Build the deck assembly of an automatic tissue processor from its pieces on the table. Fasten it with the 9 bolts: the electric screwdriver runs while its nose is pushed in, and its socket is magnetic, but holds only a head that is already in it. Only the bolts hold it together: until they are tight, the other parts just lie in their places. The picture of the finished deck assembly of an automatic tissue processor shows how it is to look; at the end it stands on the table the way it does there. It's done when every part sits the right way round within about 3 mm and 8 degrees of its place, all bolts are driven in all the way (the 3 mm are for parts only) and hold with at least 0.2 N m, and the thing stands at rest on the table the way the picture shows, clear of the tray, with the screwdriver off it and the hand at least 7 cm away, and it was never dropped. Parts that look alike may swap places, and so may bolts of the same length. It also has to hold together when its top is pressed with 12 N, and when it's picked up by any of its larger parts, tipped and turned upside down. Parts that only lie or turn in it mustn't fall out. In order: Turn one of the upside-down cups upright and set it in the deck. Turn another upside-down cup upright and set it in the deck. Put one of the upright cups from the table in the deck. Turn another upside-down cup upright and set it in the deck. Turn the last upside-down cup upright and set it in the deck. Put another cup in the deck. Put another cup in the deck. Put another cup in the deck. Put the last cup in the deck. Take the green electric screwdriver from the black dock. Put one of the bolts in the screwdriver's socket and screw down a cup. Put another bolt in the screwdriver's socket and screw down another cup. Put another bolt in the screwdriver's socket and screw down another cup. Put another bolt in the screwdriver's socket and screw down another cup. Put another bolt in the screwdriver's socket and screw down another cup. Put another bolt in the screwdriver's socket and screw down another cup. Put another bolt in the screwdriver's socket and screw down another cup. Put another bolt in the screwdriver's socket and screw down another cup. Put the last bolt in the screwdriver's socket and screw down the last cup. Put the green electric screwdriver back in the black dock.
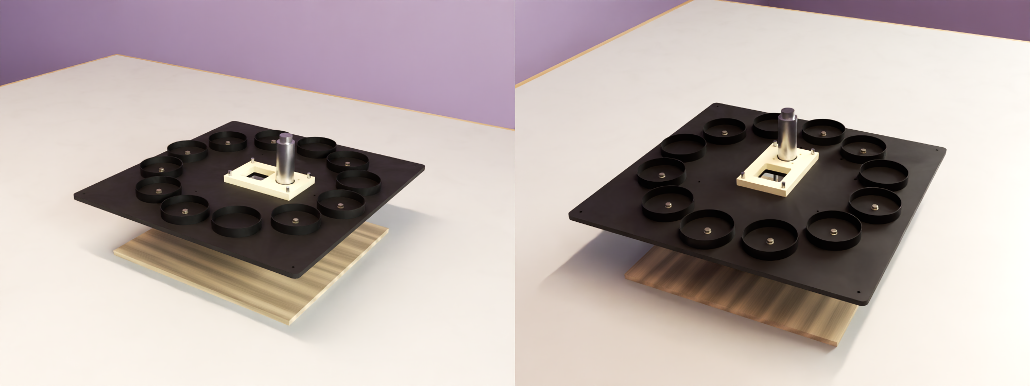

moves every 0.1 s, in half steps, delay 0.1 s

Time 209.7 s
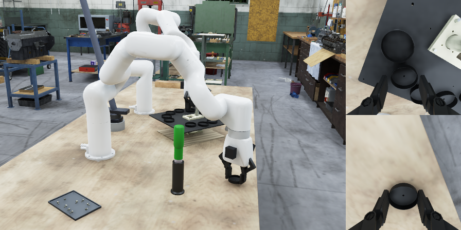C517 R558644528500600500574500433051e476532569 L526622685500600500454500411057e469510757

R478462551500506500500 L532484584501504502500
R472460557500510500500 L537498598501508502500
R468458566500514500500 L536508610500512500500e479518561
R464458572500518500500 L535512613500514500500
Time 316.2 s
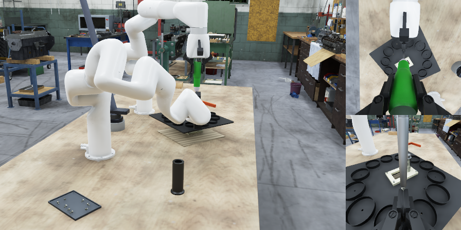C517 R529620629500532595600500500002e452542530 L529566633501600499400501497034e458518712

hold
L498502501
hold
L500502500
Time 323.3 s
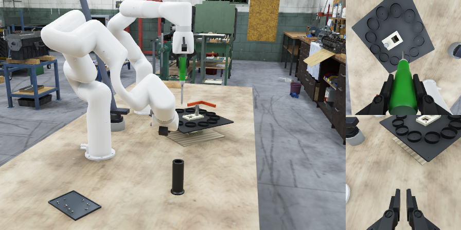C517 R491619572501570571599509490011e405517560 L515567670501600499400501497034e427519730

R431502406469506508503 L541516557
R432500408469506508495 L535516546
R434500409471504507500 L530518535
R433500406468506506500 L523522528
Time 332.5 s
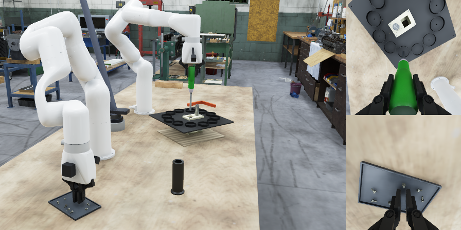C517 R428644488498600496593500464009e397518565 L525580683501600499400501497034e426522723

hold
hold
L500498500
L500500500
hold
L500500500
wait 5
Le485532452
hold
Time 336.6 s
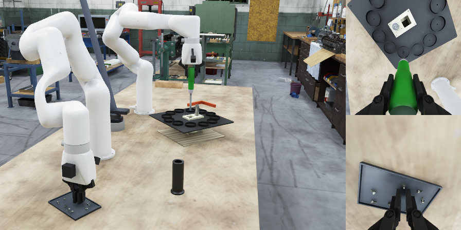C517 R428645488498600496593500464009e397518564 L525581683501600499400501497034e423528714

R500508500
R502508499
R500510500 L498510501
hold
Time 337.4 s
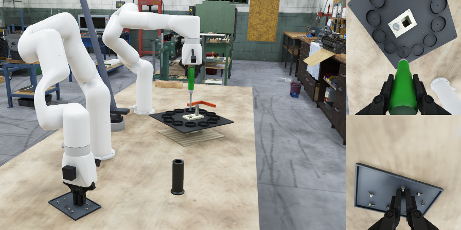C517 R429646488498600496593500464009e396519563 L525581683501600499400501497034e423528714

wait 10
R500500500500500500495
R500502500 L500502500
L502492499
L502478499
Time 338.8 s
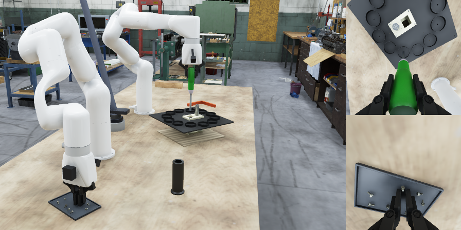C517 R429646488498600495593500464005e397519563 L525581683501600499400501497034e423528714

L500466500
L500454500
L498460501
L500468500
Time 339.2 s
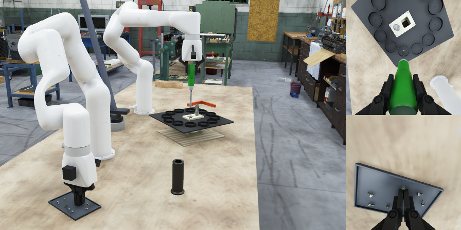C517 R429646488498600496593500464002e396519563 L525576683501600499400501498034e424527714

L500480500
L500492500
hold
hold
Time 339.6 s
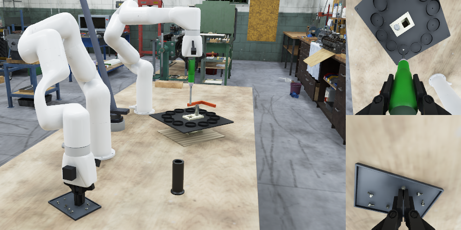C517 R429646488498600496593500464002e396519563 L525571684501600499400501497034e425527714

hold
hold
hold
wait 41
R501496502
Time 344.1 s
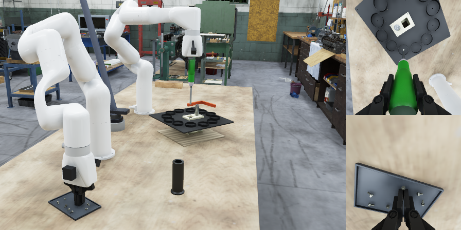C517 R429646488498600496593500464002e397519563 L525571683501600499400501497034e425527714

R501482502
R512464511
R528450529
R546448555504498499500
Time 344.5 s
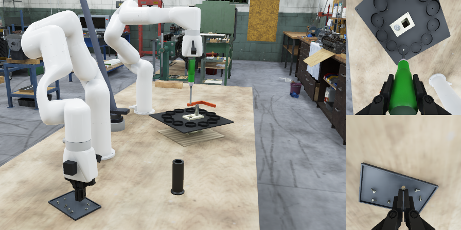C517 R430641490498600495593500464002e398517566 L525571683501600499400501497034e425527714

R553448569510498499500
R560446580516496499500
R561446582521494500500
R562450584525494501500
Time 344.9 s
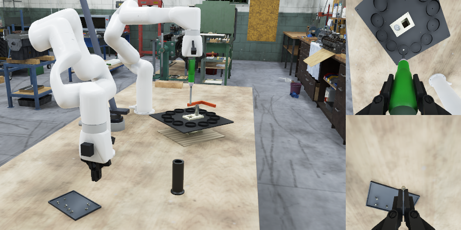C517 R443629506499600504594503467002e394516581 L525571683501600499400501497034e425527714

R564456585529492499500
R567462586533492498500
R567468588535492498500
R568474592535492498500e500504466
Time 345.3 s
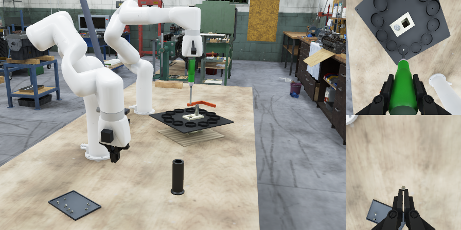C517 R456622523499597524596508473002e390518580 L525571683501600499400501497034e425527714

R571478595532492496500
R568482592532492496500 L499496498
R570484591534492496500 L501490491
R573488593534492494500 L501482483
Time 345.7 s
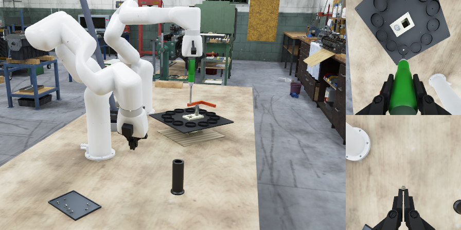C517 R470618542498590544597511481002e393518573 L525571683501600499400501497034e425527714

R573494593534494494500 L503474476
R573498593532494494500 L503466468
R572500591532494494500 L505460461
R573500595533494492500 L504454451500502500500
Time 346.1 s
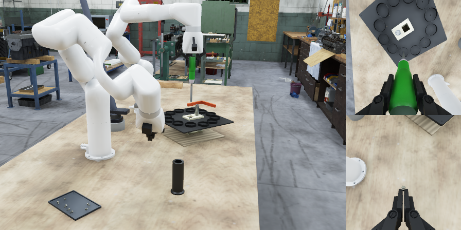C517 R483617558499580560598512487002e400516567 L526566678501600499400501497034e428525714

R573498593533496492500 L506450446
R572498589531496492500e574494477 L505450442498502501500
R570498591531496491500 L504452440498502501500
R570500591532496490500 L503462436500504500500
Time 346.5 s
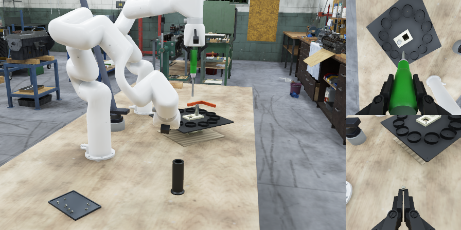C517 R499617580499563578599509494002e419514561 L527555665501600499400501499034e437521713

R573498593532498490500 L504472432
R571498593531498492500 L503488430500502500500
R568498592529498493500 L505500429497502499500
R569498594525498492500 L504514432
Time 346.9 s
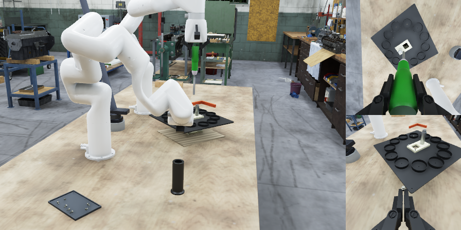C517 R513616599499544590600504499002e431522545 L527552650501600499400501501034e446521710

R570498591521500493500e565552446 L504518440500502500500
R567500594517500495500 L504522446500502500500
R554506586510502497500 L503518455
R538512576506502498500 L503516461
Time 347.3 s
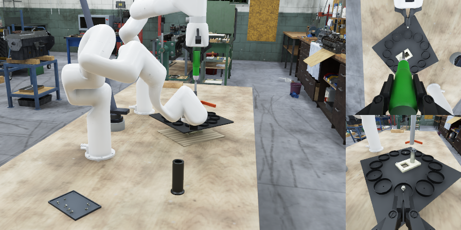C517 R525617617499533594600501500002e444532536 L528556639501600499400501502034e451523705

R523514566 L501514468
R510516553e534514502 L501512477
R503512537 L502506485
R503508522 L501504489
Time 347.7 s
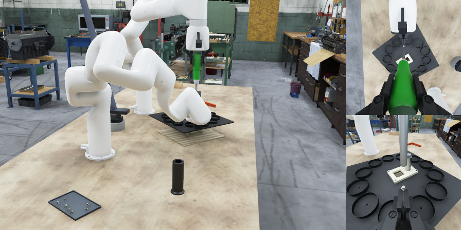C517 R528619627500532595600500500002e451536535 L528558634501600499400501502034e452525702

R503504510 L500502494
L499498498500502500500
hold
L500498500
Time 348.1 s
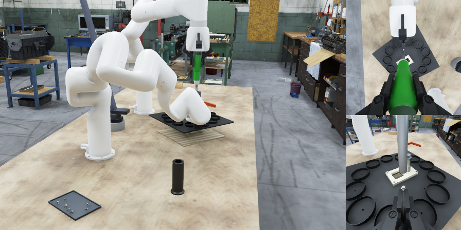C517 R529620629500532595600500500002e453536536 L528559633501600499400501503034e453525702

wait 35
L500500500
L500506500
L500516500
L500524500
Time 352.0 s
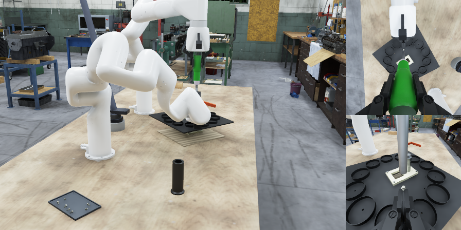C517 R529620629500532595600500500002e453536536 L528560633501600498400501503034e452525702

L500528500e486506494
L500522500500502500500
L501516502
L501506502
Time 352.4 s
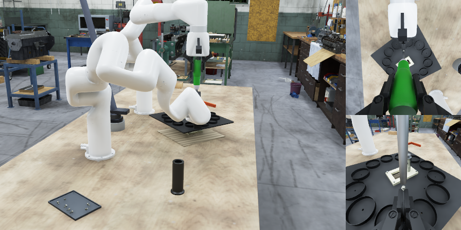C517 R529620629500532595600500500002e453536536 L528565633501600499400501503034e450526701

hold
hold
hold
hold
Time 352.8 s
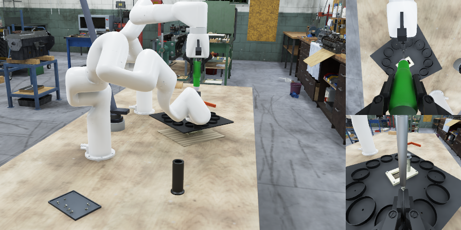C517 R529620629500532595600500500002e453536536 L528566633501600499400501503034e450526701

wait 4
L500500500
L501502497
L501504496
hold
L499502498
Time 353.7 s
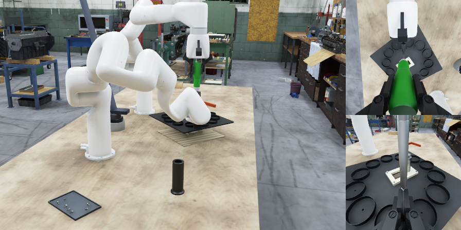C517 R529620629500532595600500500002e453536536 L529567633501600499400501503034e450527701

L500502500
hold
L500500500
L500500500
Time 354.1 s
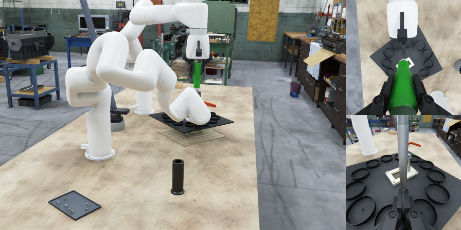C517 R529620629500532595600500500002e453536536 L529567633501600499400501503034e450527701

L500502500
hold
L500502500
hold
L500502500
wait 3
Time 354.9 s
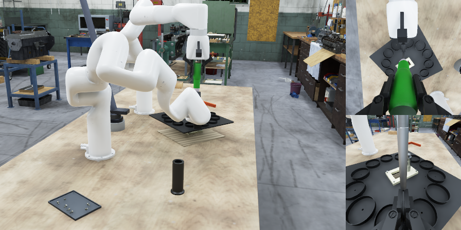C517 R529620629500532595600500500002e453536536 L529568633501600499400501503034e449527701

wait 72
R500498500500500500505
hold
hold
hold
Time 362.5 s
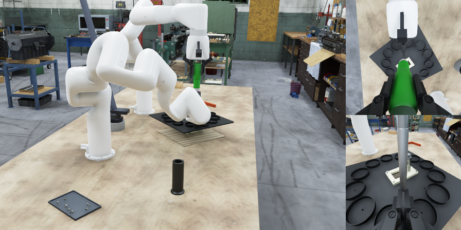C517 R529619630500532595600500500012e453536536 L529569633501600499400501503034e449527701

hold
R499498490 L501490502
R497494476 L497480505
R484490455499502503500 L488478516
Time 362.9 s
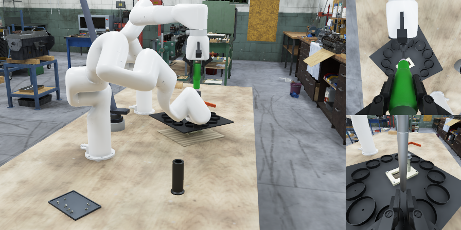C517 R529619629500532595600500500011e452536536 L528568633501600499400501503034e449527701

R462490438498504507500 L477484532
R439494425494508523500e428450524 L463494549
R426498423491514538500 L456498560
R424500429486520550500 L447504565e428496545
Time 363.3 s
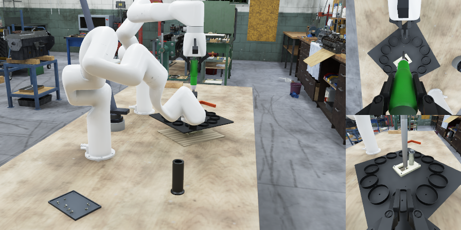C517 R520617615501535594599510495011e438526541 L523565640501600498400501503034e441523709

R427504435484526557500 L442508568
R435504447484530562500e464436614 L440512571
R445504452485532561500 L445510572
R449504457485534561500e475468587 L447512567
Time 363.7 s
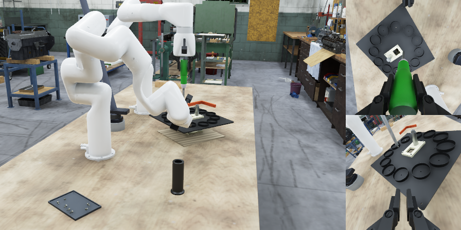C517 R507618603503545589588542476011e429516556 L513567653501600498400501504034e429524715

R450504459485536561500 L451514559
R450504461485538559500 L458518548
R454500460486538555500 L466520540
R454500460485540553500 L476524530
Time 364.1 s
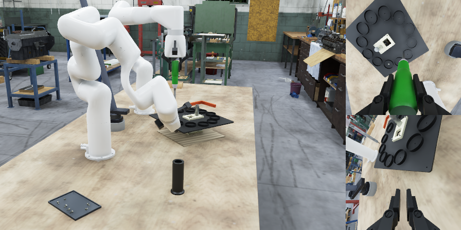C517 R496619594504557582549571449011e415513566 L502571666501600498400501503034e414530723

R454500460485544553500 L482524524500500500500
R453500458485546553500 L490522514
R455500457484546549503 L495516504
R457502455486548548500 L498512501
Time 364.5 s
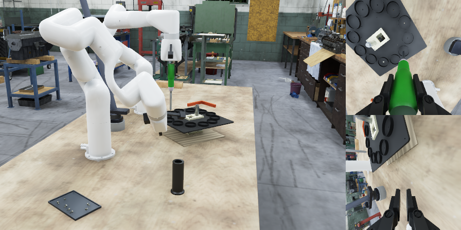C517 R486619586506567574502574433011e400515571 L499576670501600498400501503034e410533725

R459502454485550546500
R460502452487552546496
R460502452486554544500
R460504452488554541500
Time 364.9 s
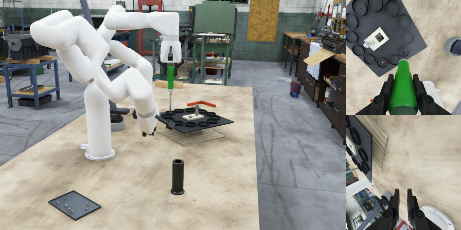C517 R478620576508576565455561435014e392517582 L499577670501600498400501503034e409534725

R462504451487556540507
R464506451489556539500
R465508448488558537500
R466510446490560535500
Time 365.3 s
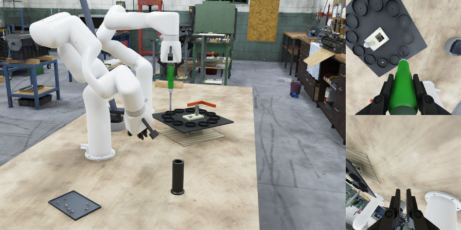C517 R470621566510583555418538457011e391518592 L499577670501600498400501503034e409534725

R468508445489560531500
R468508445489562531500
R472508444488564529500
R473510446489564526500
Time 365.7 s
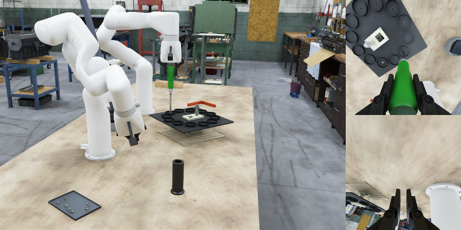C517 R463623555512589543401516495011e394518600 L499577670501600498400501503034e409534725

R473512441491566524500
R473512441490566522500e524492511
R475512441492566521503
R478510442491566518500
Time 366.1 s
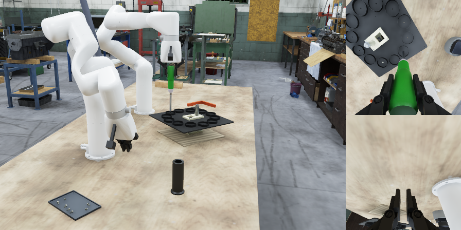C517 R458625545514593533406502535010e398516603 L499577670501600498400501503034e409534725

R480512441490568516500
R480514443492568513495
R482516443493568511500
R484514440492568509500
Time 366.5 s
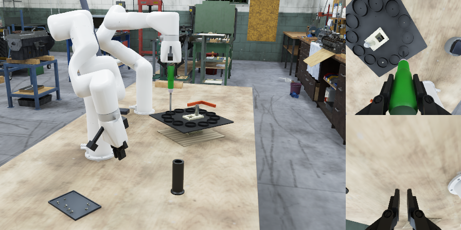C517 R454627533516597521434495575013e404514603 L499577670501600498400501503034e409534725

R485514440492570507500
R484514442493570504500
R481516445492568502500
R480516441494570500500
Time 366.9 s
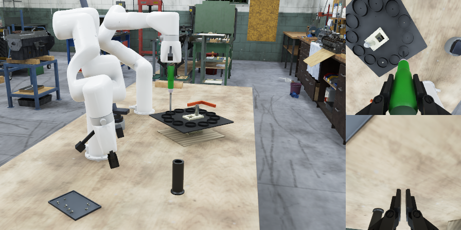C517 R450630521518598508477496597008e411512599 L499577670501600498400501503034e409534725

R480514435493570498500
R476516422494570495500
R473518414494566494500
R472524408496558493500
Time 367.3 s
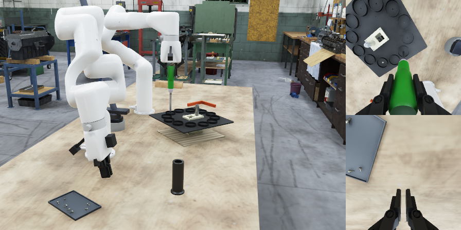C517 R445634505520598494532500595008e419509586 L499577670501600498400501503034e409534725

R473524412496546493500
R476526424496530495500
R479526439497516499500
R488526462498506501500
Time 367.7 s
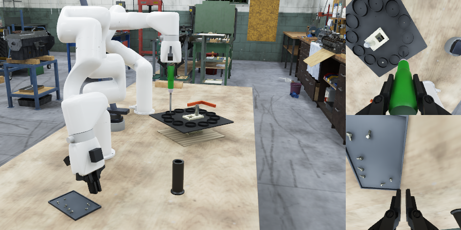C517 R439639488521597486558499581008e429511570 L499577670501600498400501503034e409534725

R494524481
R499518496
hold
hold
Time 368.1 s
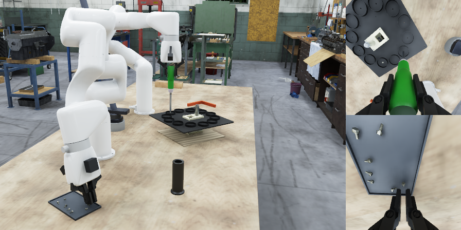C517 R438643485521597485560500580008e432512565 L499577670501600498400501503034e409534725

hold
hold
hold
hold
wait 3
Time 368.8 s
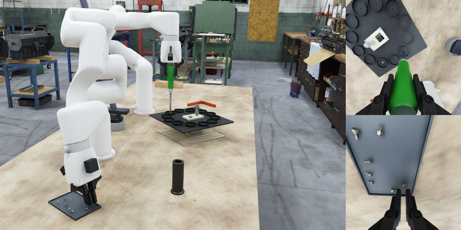C517 R438643485521597485559500580008e432512565 L499577670501600498400501503034e409534725

hold
hold
hold
hold
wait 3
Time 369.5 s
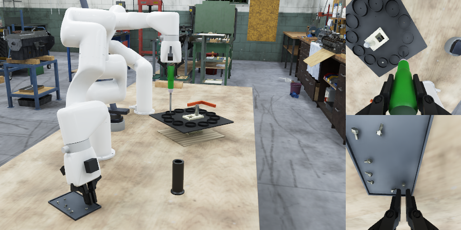C517 R438643485521597485559500580008e432512565 L499577670501600498400501503034e409534725

hold
hold
hold
hold
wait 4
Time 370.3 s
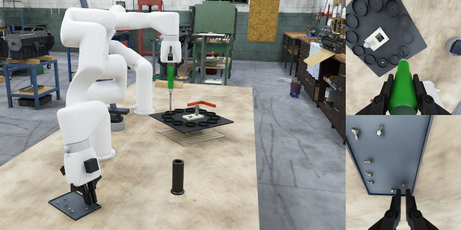C517 R438643485521597485559500580008e432512565 L499577670501600498400501503034e409534725

L500500500
L500504500
L500506500
L500506500
L500504500
